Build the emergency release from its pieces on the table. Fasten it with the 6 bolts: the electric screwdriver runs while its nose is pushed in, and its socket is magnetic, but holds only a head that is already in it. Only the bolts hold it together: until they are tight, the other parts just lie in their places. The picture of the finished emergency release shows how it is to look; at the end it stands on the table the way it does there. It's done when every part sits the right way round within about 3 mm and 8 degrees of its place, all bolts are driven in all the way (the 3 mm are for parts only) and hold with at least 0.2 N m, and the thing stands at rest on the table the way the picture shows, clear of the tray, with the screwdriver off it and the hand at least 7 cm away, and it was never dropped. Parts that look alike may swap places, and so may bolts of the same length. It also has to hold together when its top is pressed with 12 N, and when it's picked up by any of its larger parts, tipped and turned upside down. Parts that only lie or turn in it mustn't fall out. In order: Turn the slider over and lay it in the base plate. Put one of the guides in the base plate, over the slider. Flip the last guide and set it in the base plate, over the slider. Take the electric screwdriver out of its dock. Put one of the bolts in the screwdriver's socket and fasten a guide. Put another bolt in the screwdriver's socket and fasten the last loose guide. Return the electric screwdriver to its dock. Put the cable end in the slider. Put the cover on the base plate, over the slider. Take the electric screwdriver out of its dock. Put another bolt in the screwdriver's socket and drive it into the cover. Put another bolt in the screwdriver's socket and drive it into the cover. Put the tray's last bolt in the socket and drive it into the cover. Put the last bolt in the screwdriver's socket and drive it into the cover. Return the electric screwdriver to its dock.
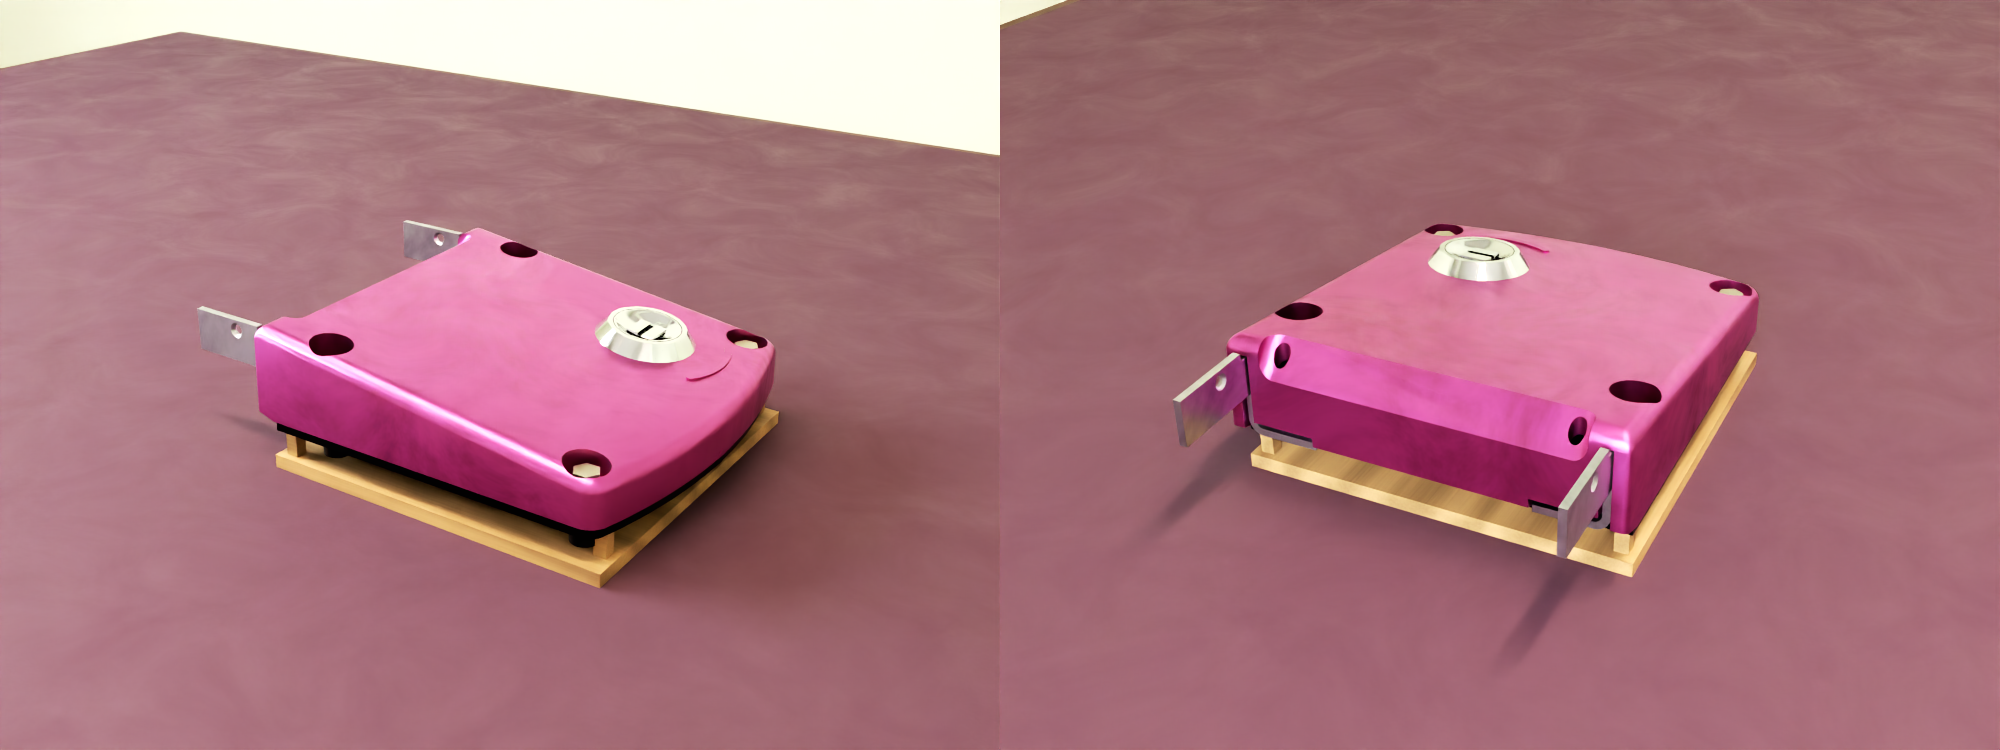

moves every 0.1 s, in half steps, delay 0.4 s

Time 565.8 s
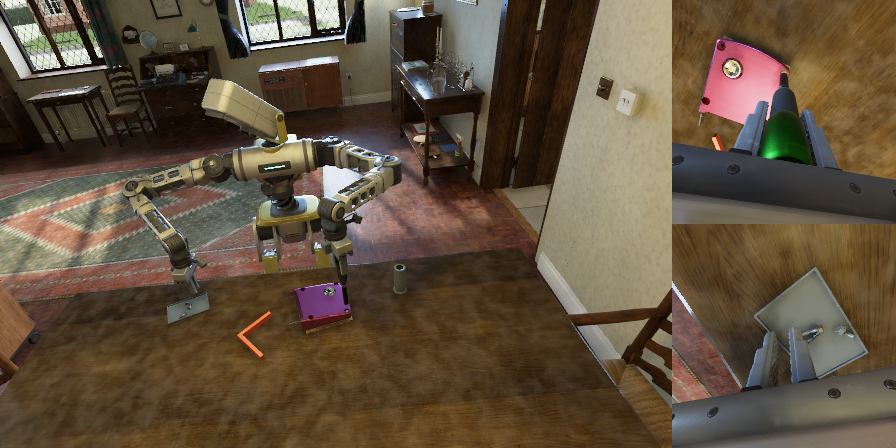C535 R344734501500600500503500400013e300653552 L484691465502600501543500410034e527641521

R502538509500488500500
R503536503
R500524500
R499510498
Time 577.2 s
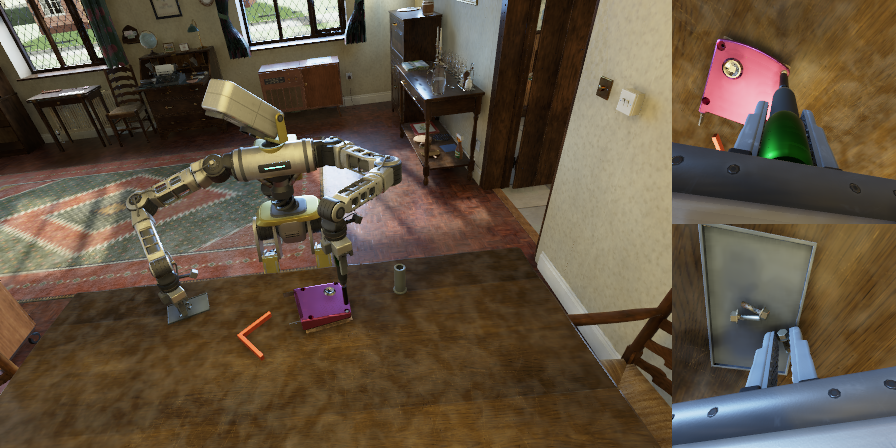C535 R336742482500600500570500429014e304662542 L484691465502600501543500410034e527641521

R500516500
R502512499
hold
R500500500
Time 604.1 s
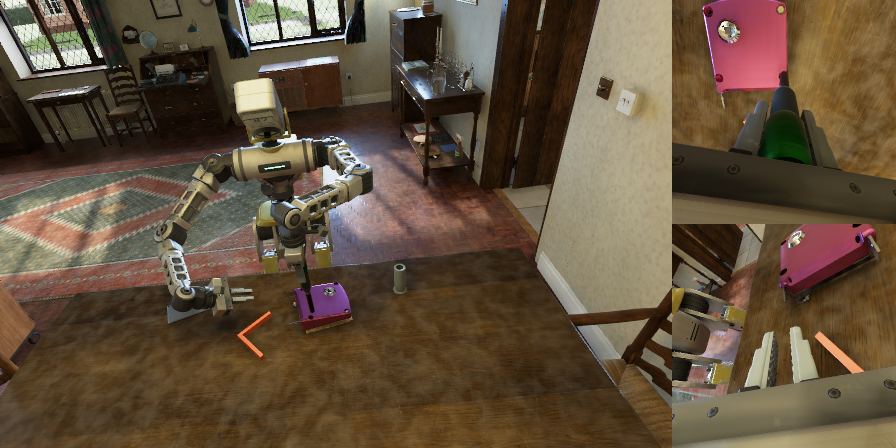C535 R405720474573551546526542413015e336679513 L456688456503600500501500400034e503639509

R451508509507522529500
R453508509507522529500
R453508509505522529500
R455508508505524529500
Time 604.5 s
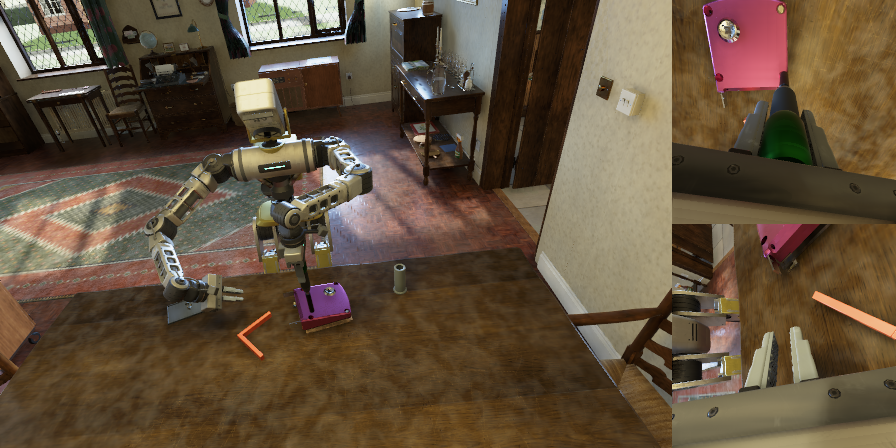C535 R394722477564566540500552414015e326673517 L456688456503600500501500400034e503639509

R453510507505524527500
R453510507505522527500
R451510509503524526500
R449510509501524526500
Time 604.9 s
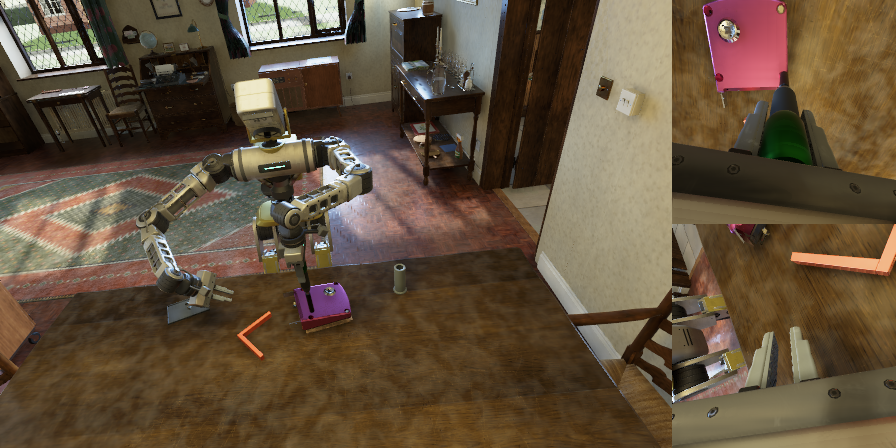C535 R385724478556576534478553418015e320670521 L456688456503600500501500400034e503639509

R449510511501526526500
R449510511501526526500
R453510509500528524500
R455508508498528522500
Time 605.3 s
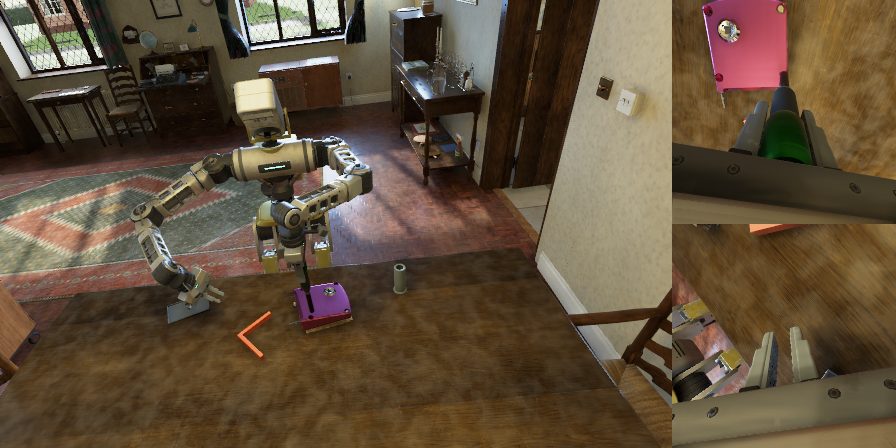C535 R375726480545585527453549426015e315666526 L456688456503600500501500400034e503639509

R455508508496528522500
R455508508496530522500
R453506507496530522500
R451506509496530522500
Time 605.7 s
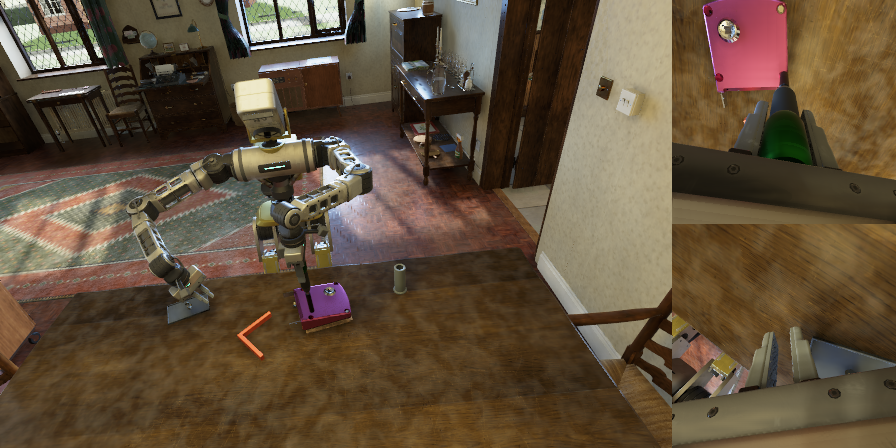C535 R363728482532593518429536440015e309661533 L456688456503600500501500400034e503639509

R453508507494530521500
R455508508494530521500
R453506509494530520500
R453508511494530520500
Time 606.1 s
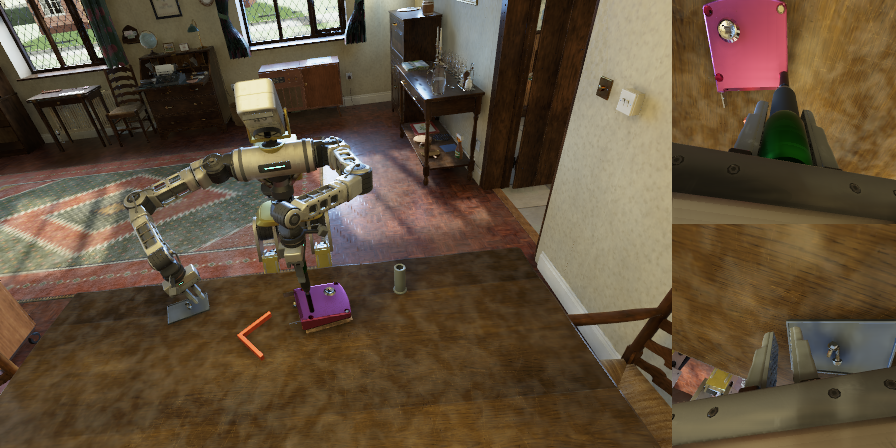C535 R353730484520598509412522457015e305658539 L456688456503600500501500400034e503639509

R465524511496522516500
R479540506497514512500
R490542503499508506500
R496536502
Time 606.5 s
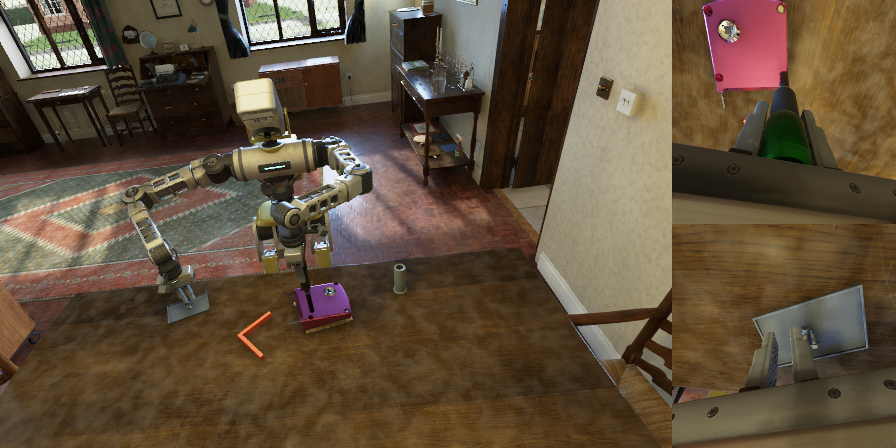C535 R342732486506600502403506478015e303656544 L456688456503600500501500400034e503639509

R500520500
R500508502
hold
hold
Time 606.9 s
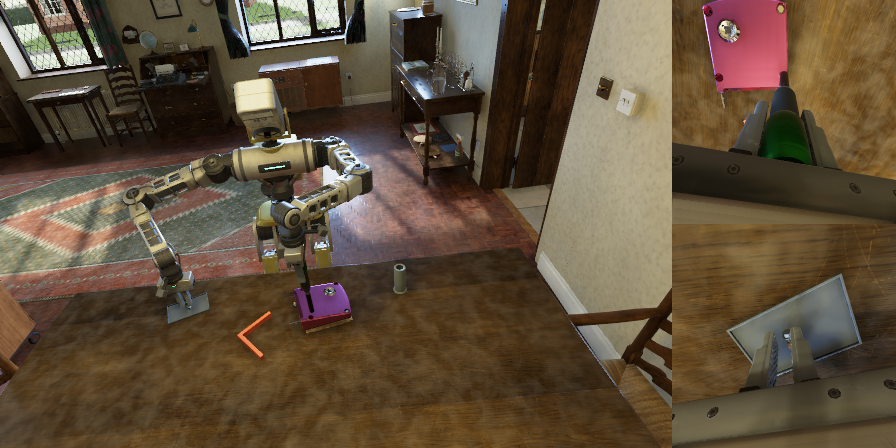C535 R340740487501600501401501485015e303658543 L456688456503600500501500400034e503639509

hold
hold
hold
hold
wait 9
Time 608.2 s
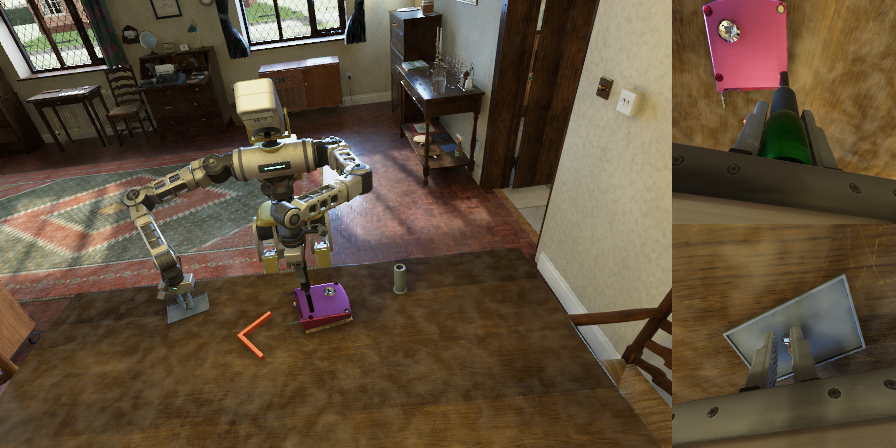C535 R339741487501600501401501485015e303658543 L456688456503600500501500400034e503639509

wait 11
L500500500
L496508502
L494518501
L494528501
L498532502
L500526502
L500516500
L500510500
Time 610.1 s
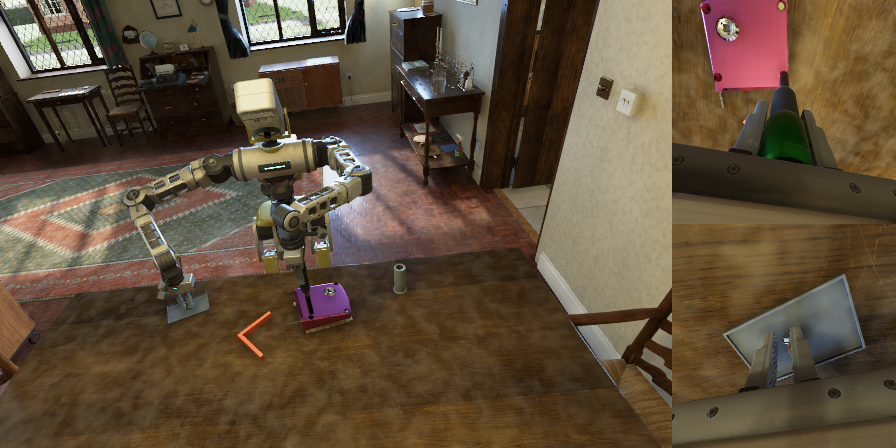C535 R339741487501600501401501485015e303658543 L455691456503600500501500400034e503640508

L500510502
L500512500
L498514500
L498514500
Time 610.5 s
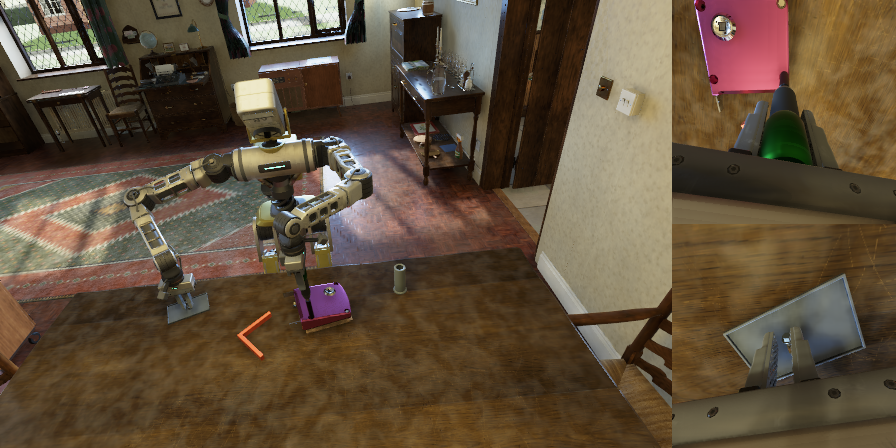C535 R339741487501600501401501485015e303658543 L454695456503600500501500400034e503643508

R500500498 L500516500
L500520500
L502524500
L502526500
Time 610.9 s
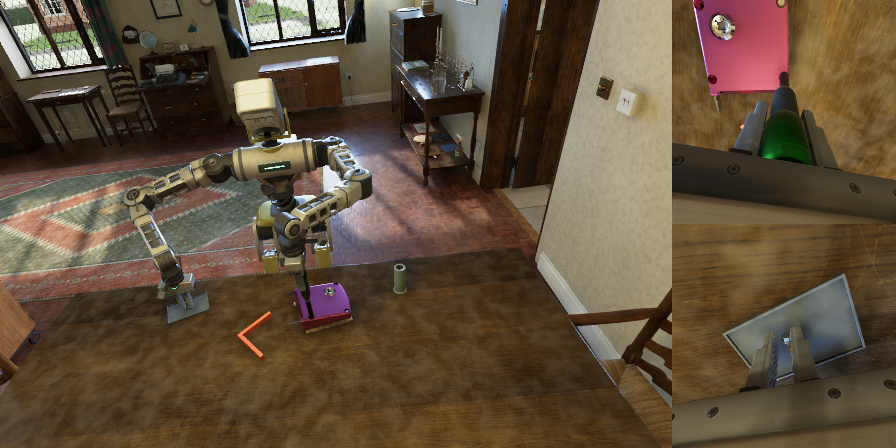C535 R339741487501600501401501485015e303658543 L454696456503600500501500400034e503643508

hold
L502524500
L504524500
L504522500
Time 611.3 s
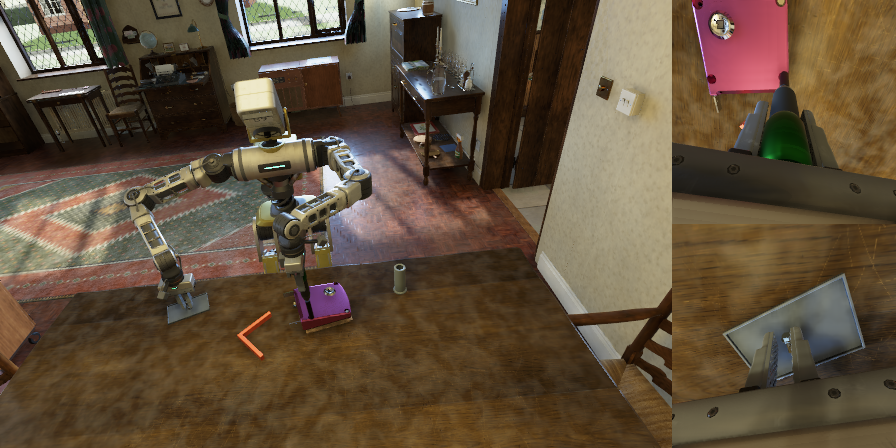C535 R339741487501600501401501485015e303658543 L454697456503600500501500400034e502644508

L502514500
L502504500
L502494500
L504488500
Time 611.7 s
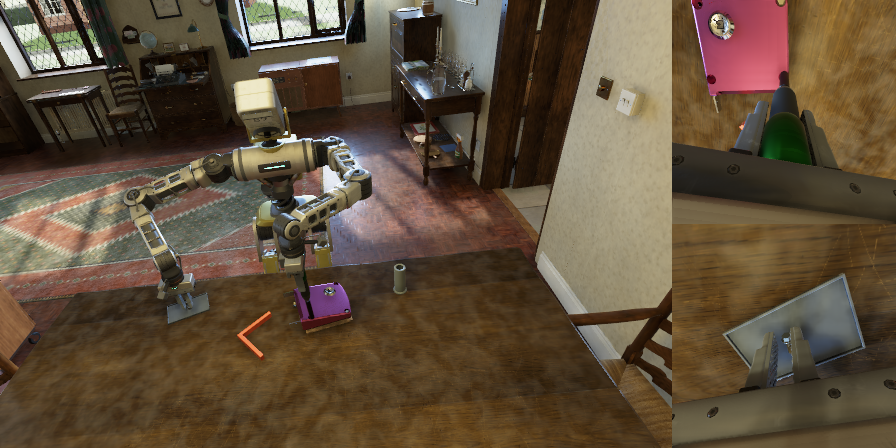C535 R339741487501600501401501485015e303658543 L454697456503600500501500400034e503644508

L504488502
hold
hold
hold
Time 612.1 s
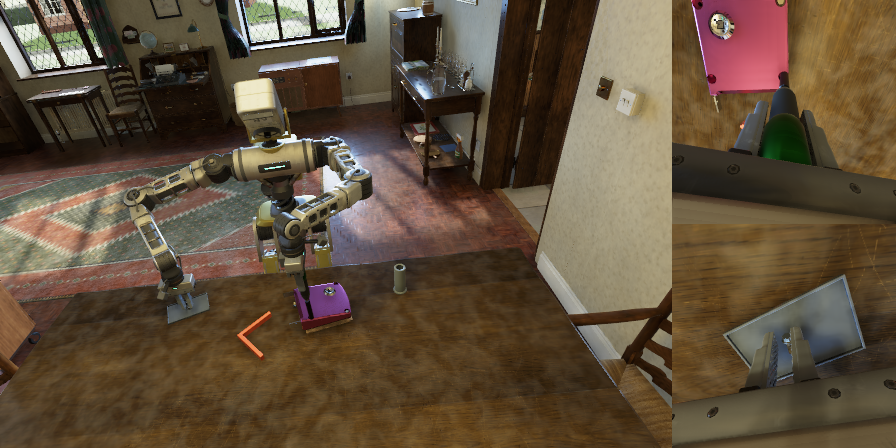C535 R339741487501600501401501485015e303658543 L454696456503600500501500400034e503643508

L500498500
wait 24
L498496500
L496496500
L494498499
L494498499
L494500499
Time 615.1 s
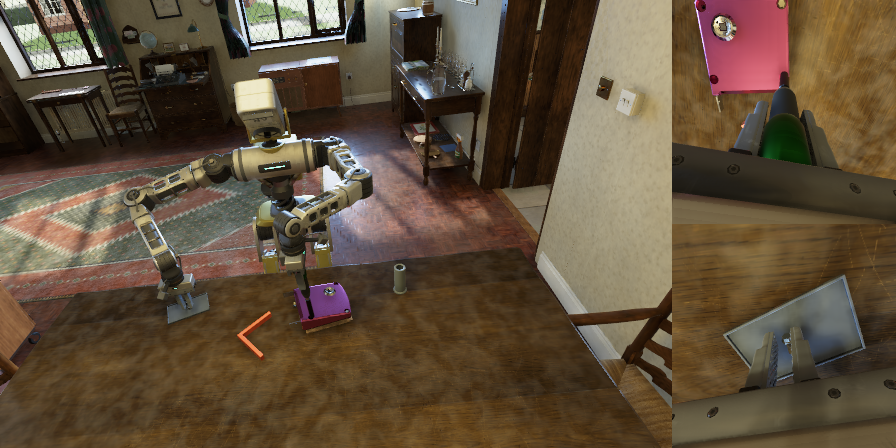C535 R339741487501600501401501485015e303658543 L455695457503600500501500400034e503643508

hold
L498504502
L498508502
L500510500
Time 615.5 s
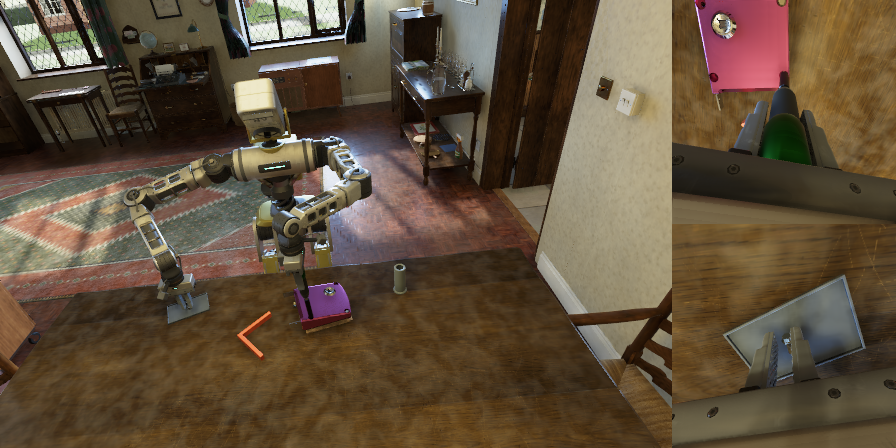C535 R339741487501600501401501485015e303658543 L453695456503600500501500400034e502643508

L500512500
hold
hold
hold
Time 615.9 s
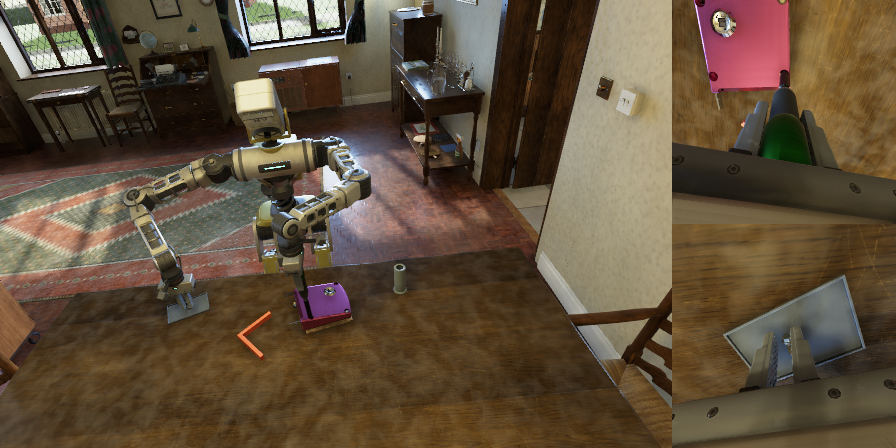C535 R339741487501600501401501485015e303658543 L453696456503600500501500400034e502643508

hold
hold
L500506498
L500508498
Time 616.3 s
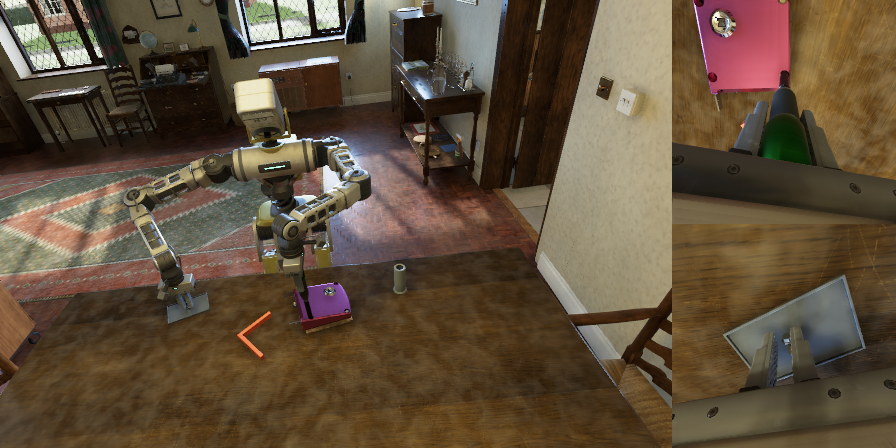C535 R339741487501600501401501485015e303658543 L453697456503600501501500400034e502644508

L500510500
L500512500
hold
L500502500
L498506500
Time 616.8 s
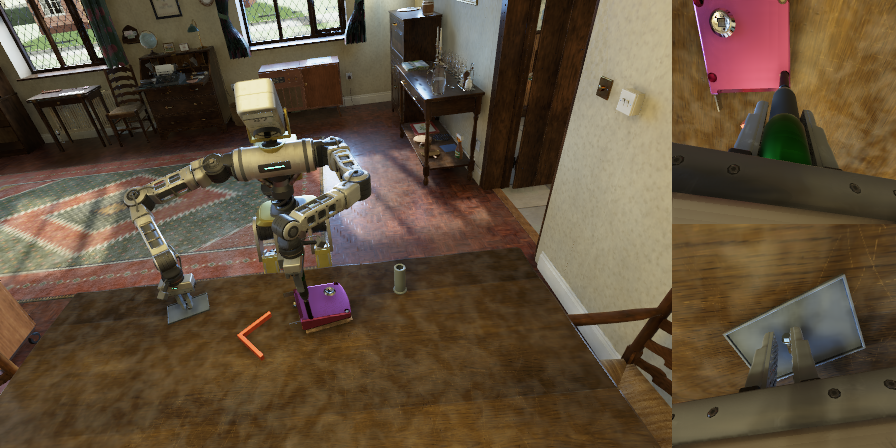C535 R339741487501600501401501485015e303658543 L453697456503600501501501400034e502644508

L500512500
L500512500
L500510500
L500510500
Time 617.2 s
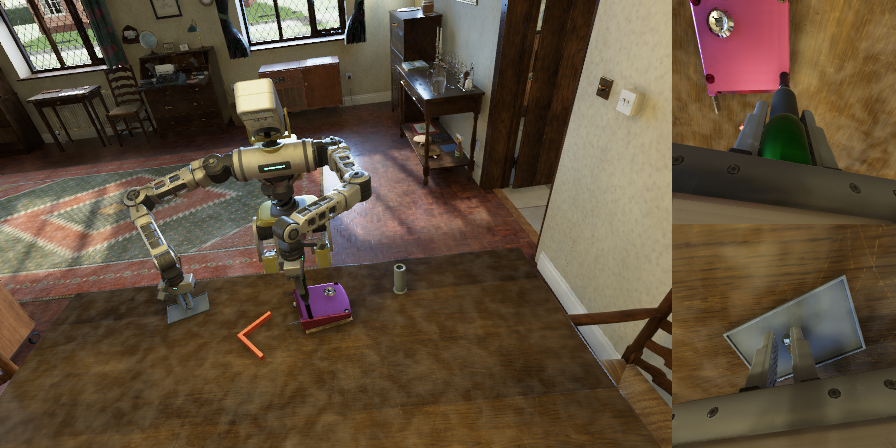C535 R340741487501600501401501485015e303658543 L453699456503600500501500400034e502645508

L500512500
L500516500
L500516500
L500514500
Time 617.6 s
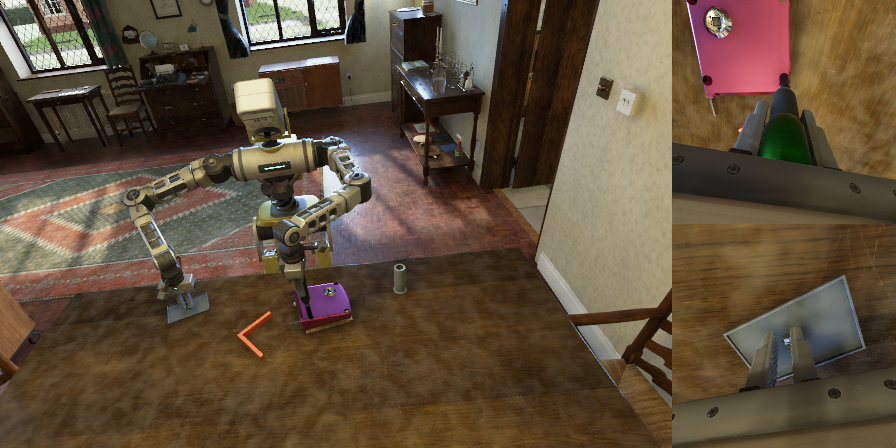C535 R340741487501600501401501485015e303658543 L453702456503600500501500400034e502646508

L500514500
L500516500
hold
hold
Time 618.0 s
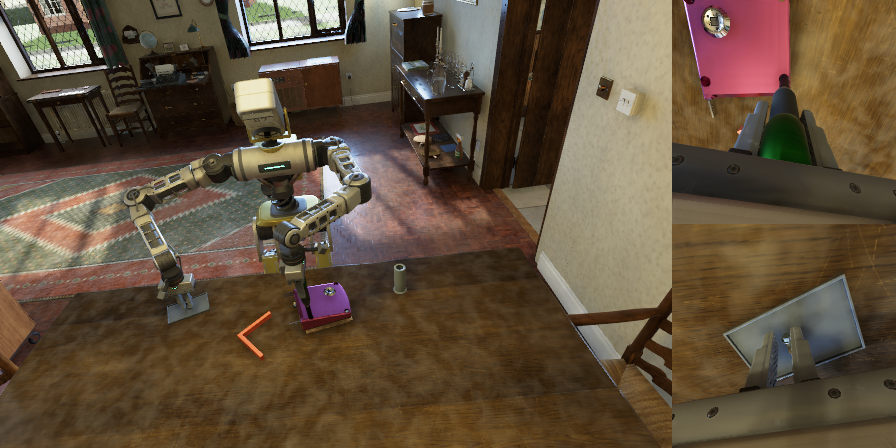C535 R339741487501600501401501485015e303658543 L453704456503600500501500400034e502647508

L502518500
hold
hold
hold
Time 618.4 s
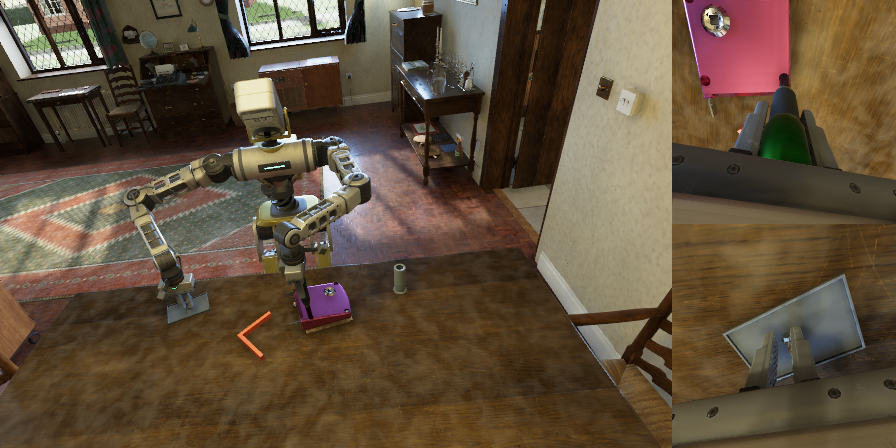C535 R339741487501600501401501485015e303658543 L453704456503600500501500400034e502647508

hold
hold
hold
hold
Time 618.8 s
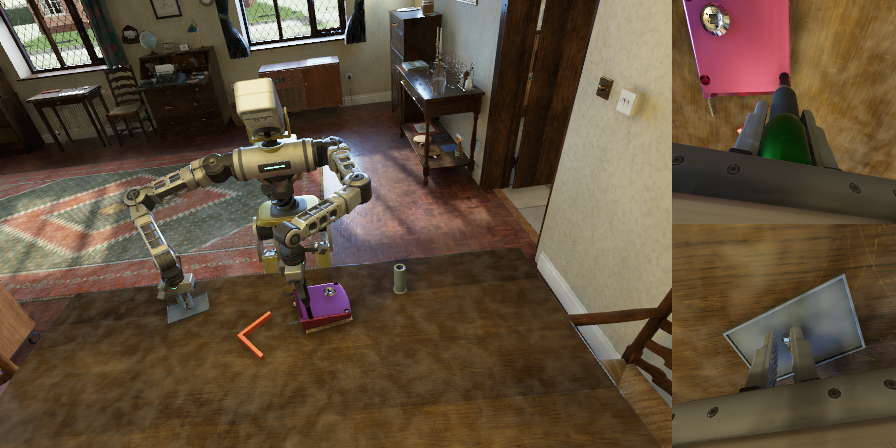C535 R339741487501600501401501485015e303658543 L453704456502600500501500400034e502647508

hold
L502518500
hold
hold
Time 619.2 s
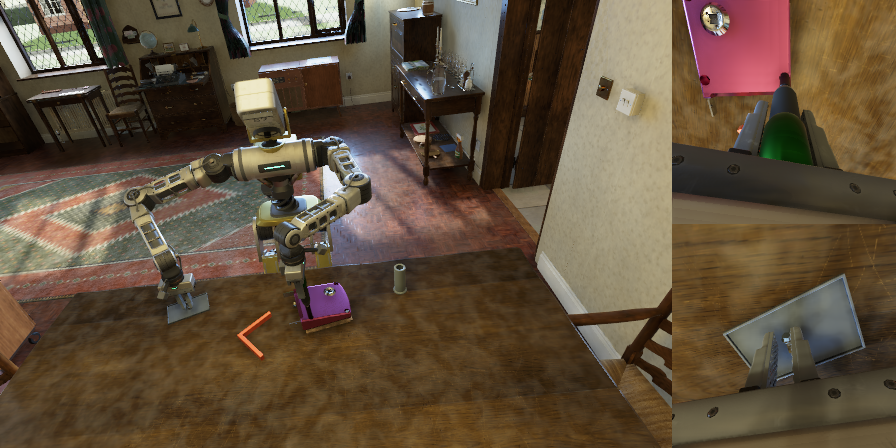C535 R339741487501600501401501485015e303658543 L453704456502600500501500400034e502647508

hold
hold
hold
hold
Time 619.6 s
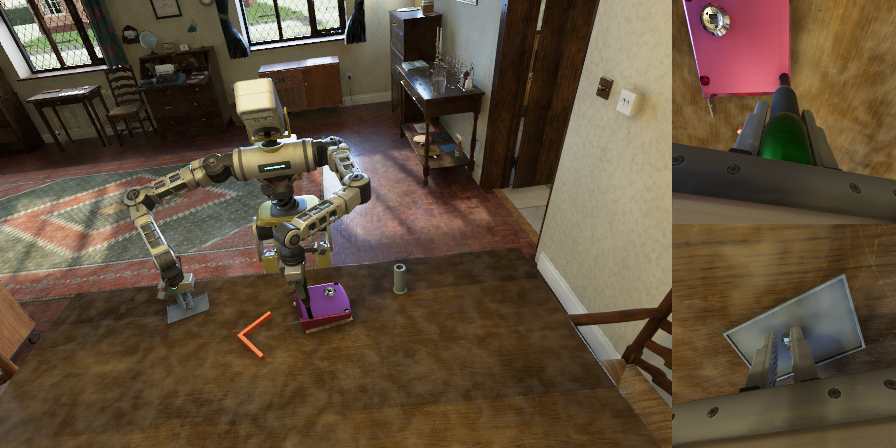C535 R339741487501600501401501485015e303658543 L453704456503600500501500400034e502647508

hold
hold
hold
L502518500
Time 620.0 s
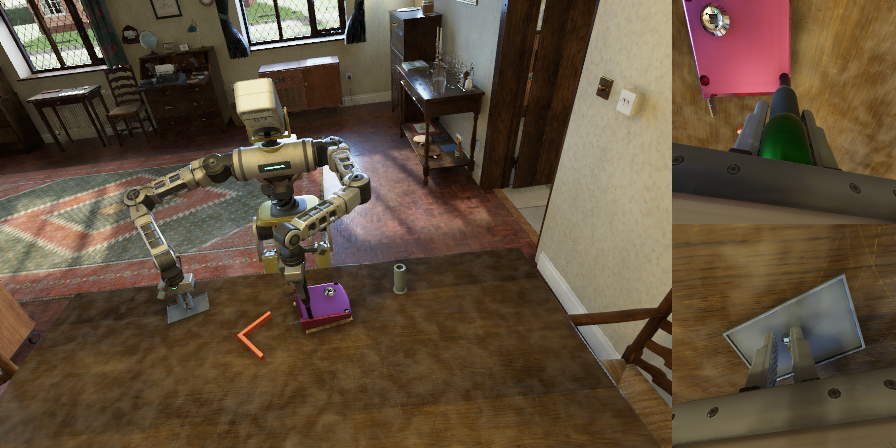C535 R339741487501600501401501485015e303658543 L453704456503600500501500400034e502647508

hold
hold
hold
hold
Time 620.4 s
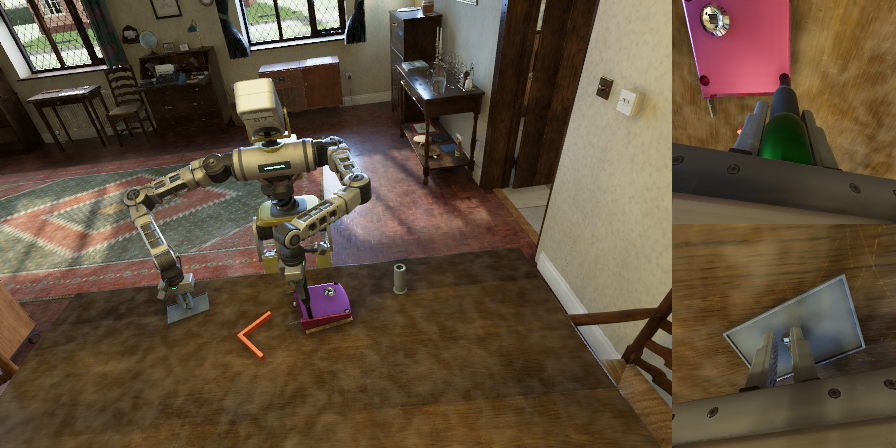C535 R339741487501600501401501485015e303658543 L453704456503600500501500400034e502648508

hold
hold
hold
hold
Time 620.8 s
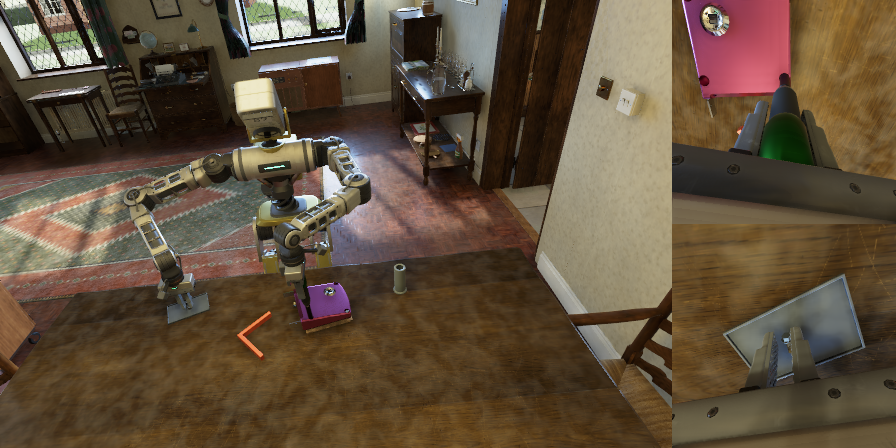C535 R339741487501600501401501485015e303658543 L453705456503600500501500400034e502648508

hold
hold
L504516500
hold
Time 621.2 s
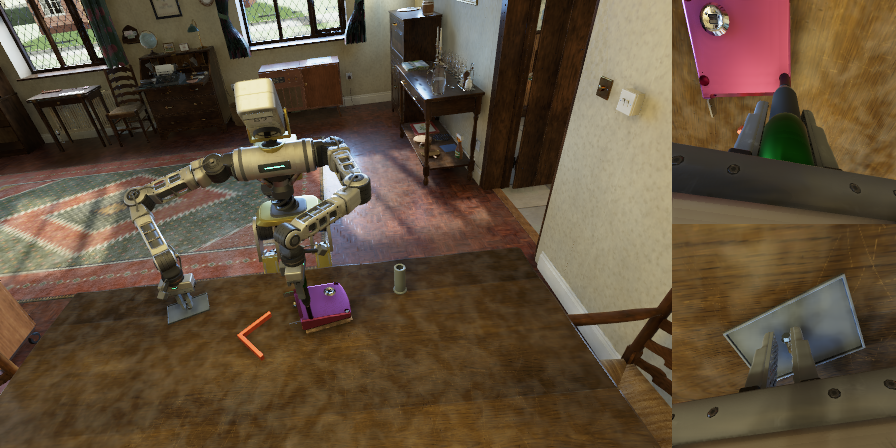C535 R339741487501600501401501485015e303658543 L453705456503600500501500400034e502648508

L502518500
L502516500
hold
hold
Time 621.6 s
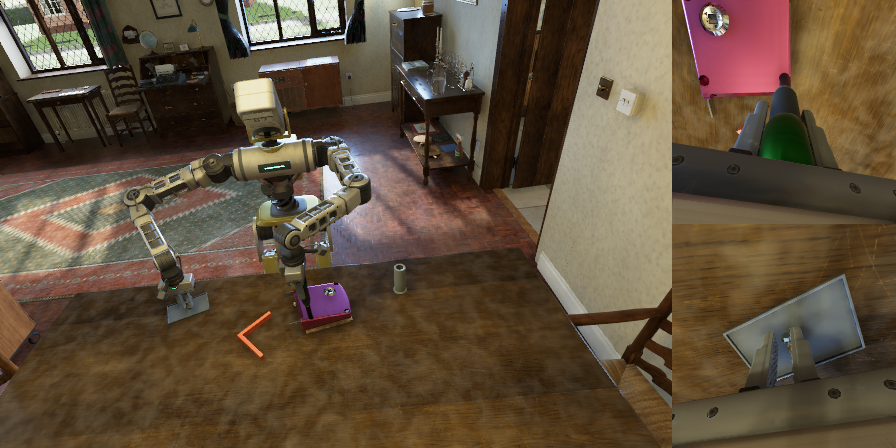C535 R339741487501600501401501485015e303658543 L453705456503600500501500400034e502648508

hold
hold
hold
hold
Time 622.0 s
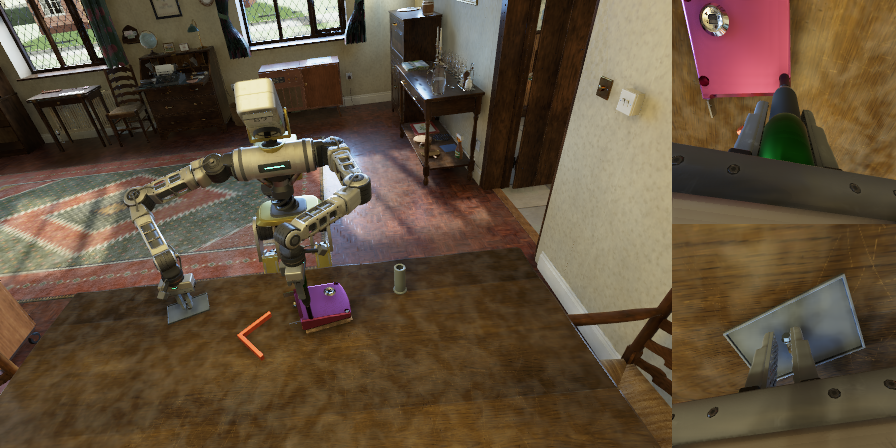C535 R339741487501600501401501485015e303658543 L453705456503600500501500400034e502648508

hold
hold
hold
hold
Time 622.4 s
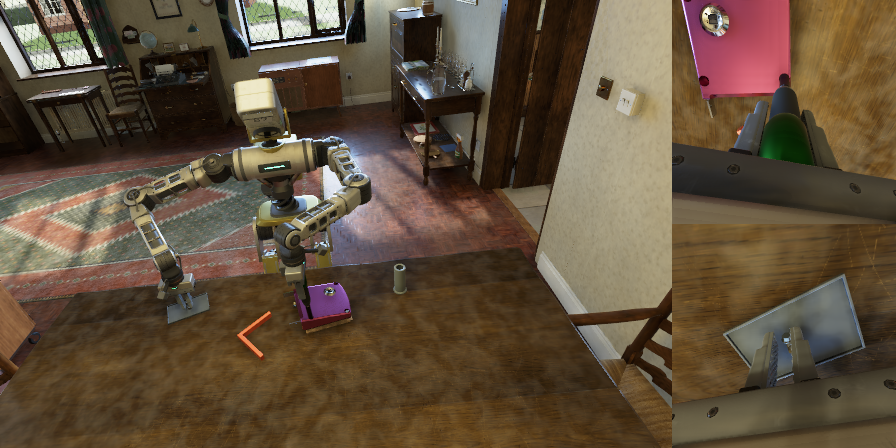C535 R339741487501600501401501485015e303658543 L453705456503600500501500400034e502648508

hold
hold
hold
L502518500
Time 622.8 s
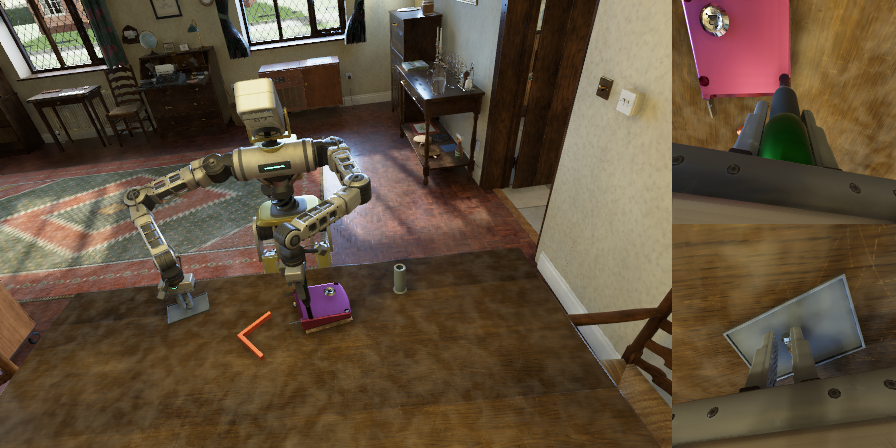C535 R339741487501600501401501485015e303658543 L453705456503600500501500400034e502648508

hold
hold
hold
hold
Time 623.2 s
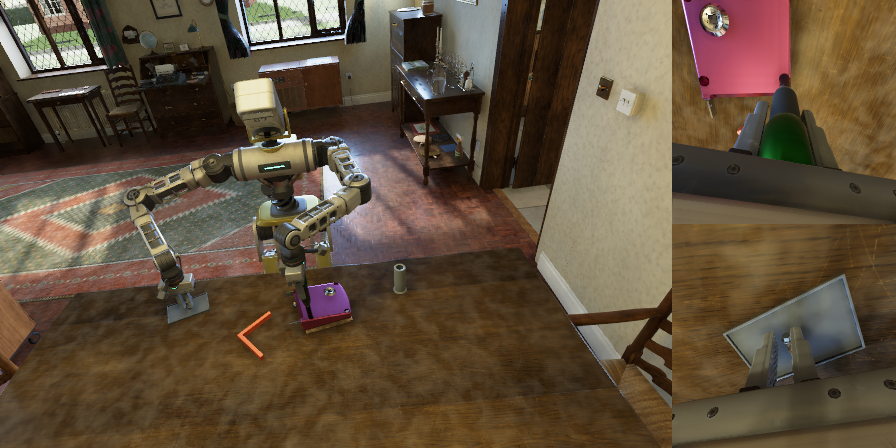C535 R339741487501600501401501485015e303658543 L453705456503600500501500400034e502648508

hold
hold
hold
hold
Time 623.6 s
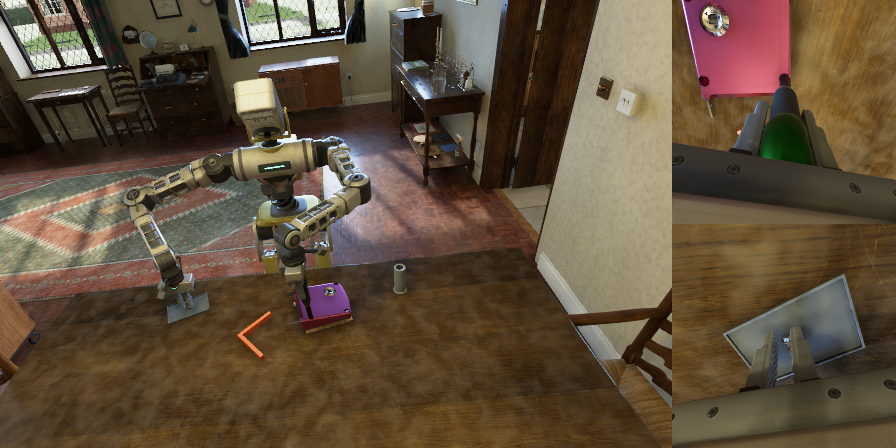C535 R339741487501600501401501485015e303658543 L453705456503600500501500400034e502648508

hold
hold
hold
hold
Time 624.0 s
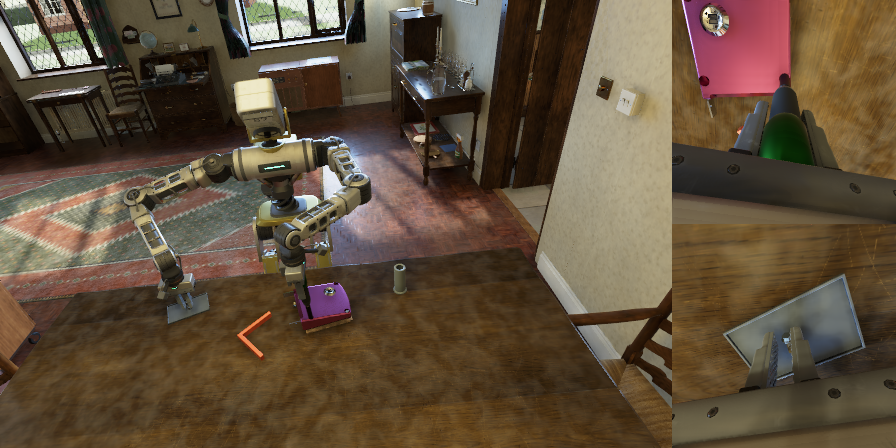C535 R339741487501600501401501485015e303658543 L453705456503600500501500400034e502648508

hold
hold
hold
hold
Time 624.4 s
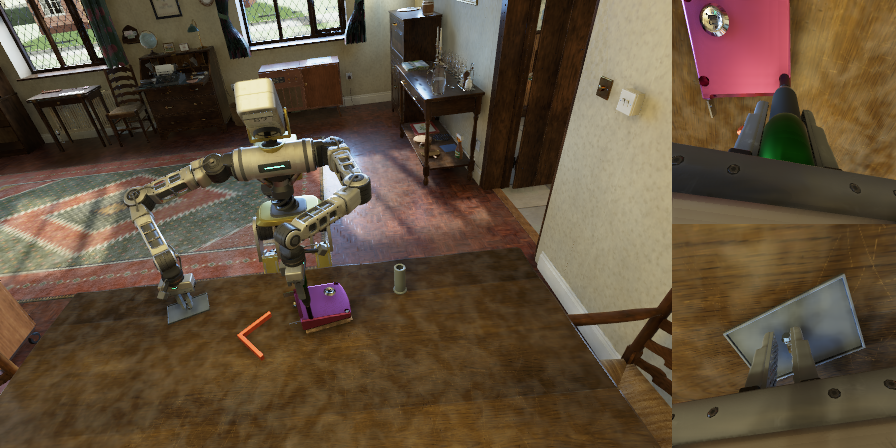C535 R339741487501600501401501485015e303658543 L453705456503600500501500400034e502648508

hold
hold
hold
hold
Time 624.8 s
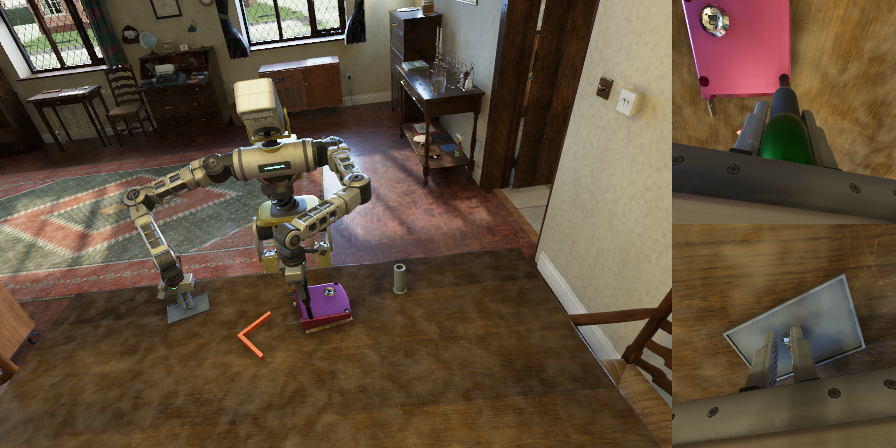C535 R339741487501600501401501485015e303658543 L453705456503600500501500400034e502648508

hold
hold
hold
hold
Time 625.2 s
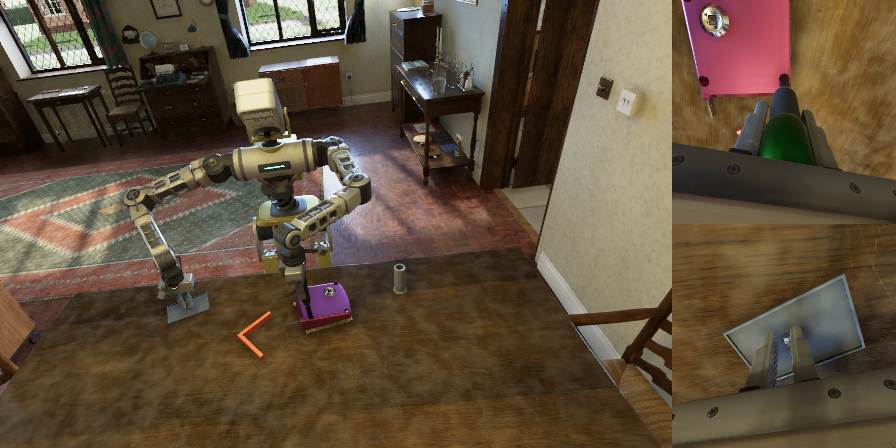C535 R339741487501600501401501485015e303658543 L453705456503600500501500400034e502648508

hold
hold
hold
hold
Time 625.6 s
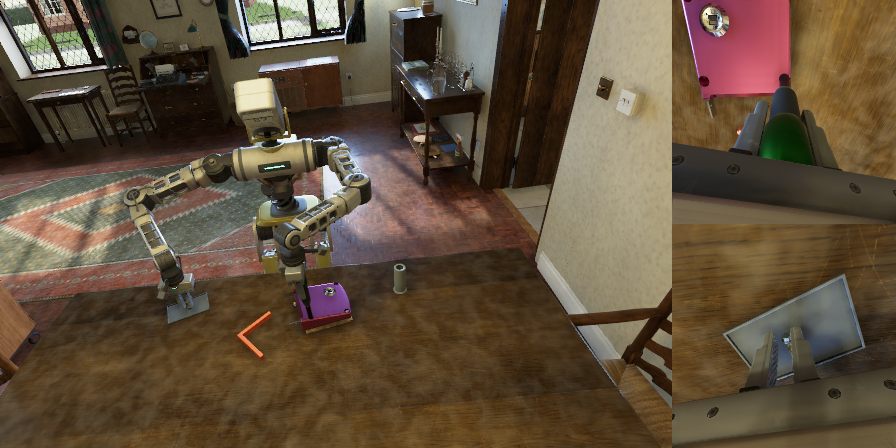C535 R339741487501600501401501485015e303658543 L453705456503600500501500400034e502648508

hold
L502516500
L502506500
L502496500
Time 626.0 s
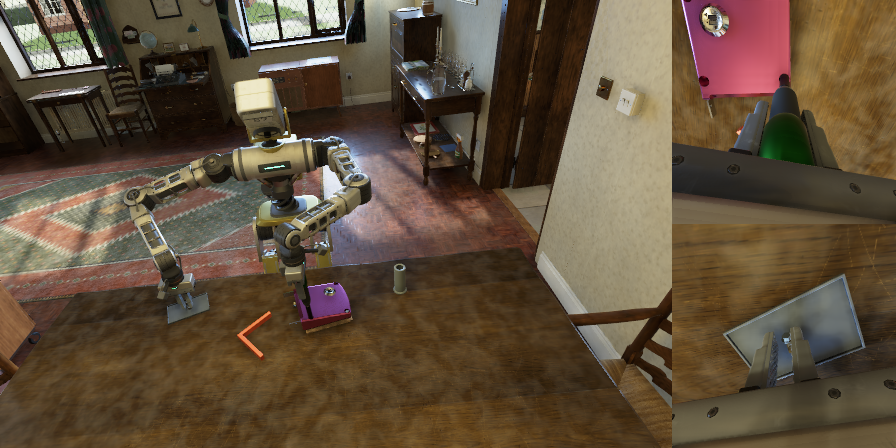C535 R339741487501600501401501485015e303658543 L453705456503600500501500400034e502648508

L500482498
L500470500
L500454500
L502450500
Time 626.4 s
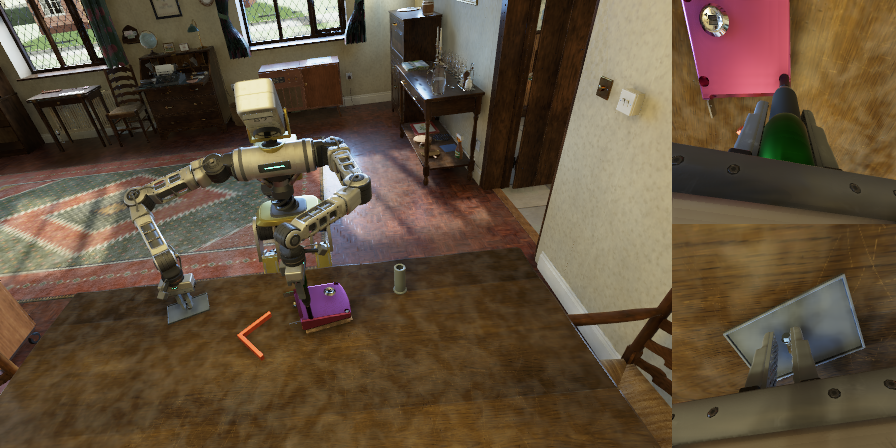C535 R339741487501600501401501485015e303658543 L453704456503600500501500400034e502648508

L502456498
L500464498
L498480500
L500492500
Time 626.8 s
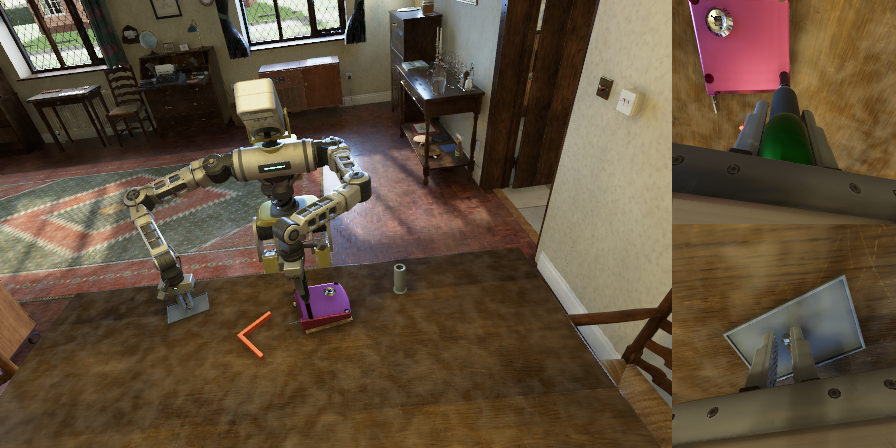C535 R339741487501600501401501485015e303658543 L453699456503600500501500400034e502645508

hold
hold
hold
hold
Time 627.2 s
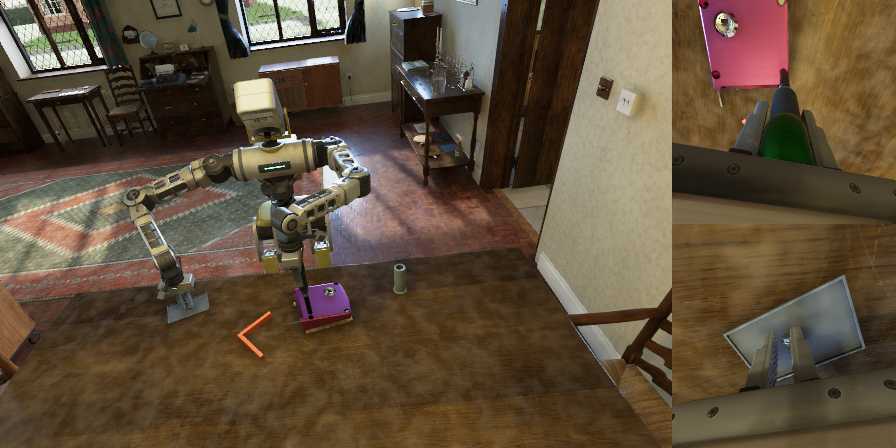C535 R339741487501600501401501485015e303658543 L453691456503600500501500400034e501641508

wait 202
L504496502500498500500
L517494510500492500500
L536488518500484500500
L560484528500476500500
L575482536500470500500e577504532
